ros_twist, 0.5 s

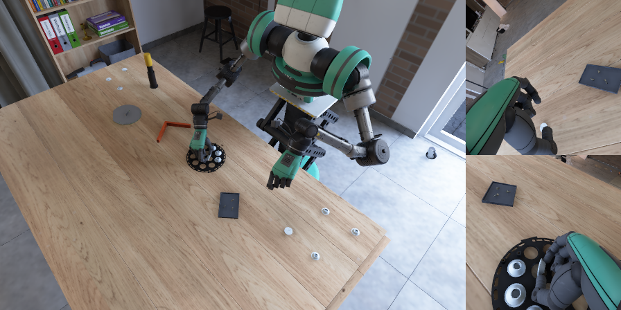R 503 -90 766, -14 35 -93, 93 38 1, 11, tips 17 28 107, 18 65 108, 6 44 74, -10 41 66, -22 39 60. L 481 273 932, 0 1 -100, -99 -17 0, 26, tips 16 -18 107, 16 -76 108, 6 -43 74, -10 -40 66, -21 -39 59. Base. Camera 1018 608 1774, -45 -48 -75, -73 68 1

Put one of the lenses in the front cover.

right_twist: {linear: {x: -0.002, y: 0.006, z: 0.006}, angular: {x: 0.00, y: 0.00, z: 0.00}}
right_gripper: {position: 0.011}
right_thumb: {thumb_x: 0.000, thumb_y: 0.000, thumb_z: 0.000}
right_index: {index_x: 0.000, index_y: 0.000, index_z: 0.000}
right_middle: {middle_x: 0.000, middle_y: 0.000, middle_z: 0.000}
right_ring: {ring_x: 0.000, ring_y: 0.000, ring_z: 0.000}
right_little: {little_x: 0.000, little_y: 0.000, little_z: 0.000}
left_twist: {linear: {x: 0.000, y: 0.000, z: 0.000}, angular: {x: 0.00, y: 0.00, z: 0.00}}
left_gripper: {position: 0.026}
left_thumb: {thumb_x: 0.000, thumb_y: 0.000, thumb_z: 0.000}
left_index: {index_x: 0.000, index_y: 0.000, index_z: 0.000}
left_middle: {middle_x: 0.000, middle_y: 0.000, middle_z: 0.000}
left_ring: {ring_x: 0.000, ring_y: 0.000, ring_z: 0.000}
left_little: {little_x: 0.000, little_y: 0.000, little_z: 0.000}
cmd_vel: {linear: {x: 0.000, y: 0.000}, angular: {z: 0.000}}
